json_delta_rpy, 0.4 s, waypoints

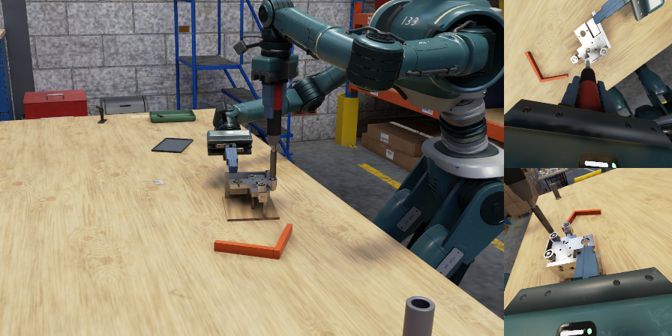R 527 70 844, -6 93 -37, 100 6 0, 0. L 440 152 998, 0 -1 -100, -68 -73 0, 31. Base. Camera 585 1378 1267, -7 -95 -31, -100 7 1

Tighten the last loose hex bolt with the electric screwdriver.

{"right": {"position": {"x": -0.1, "y": 0.0, "z": -0.1}}, "left": {"position": {"x": 5.2, "y": -3.0, "z": 11.7}, "grip": 0.00}}
